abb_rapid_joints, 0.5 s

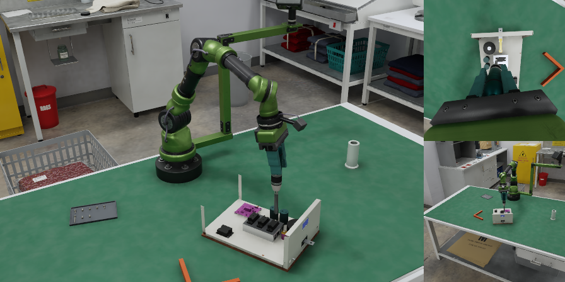R joints -26 26 -25 78 -6 83 120, 488 94 235, 15 11 -98, 58 -82 -1, 31. Camera 1417 -569 905, -79 40 -46, 47 88 -4
MoveAbsJ [-25.7,26.0,-24.7,77.6,-6.5,83.4,120.1], vmax, fine, tool0;
g_MoveTo 30.7;

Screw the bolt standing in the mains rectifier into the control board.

MoveAbsJ [-25.7,25.8,-24.9,76.4,-8.0,85.9,119.5], vmax, fine, tool0;
g_MoveTo 0.1;
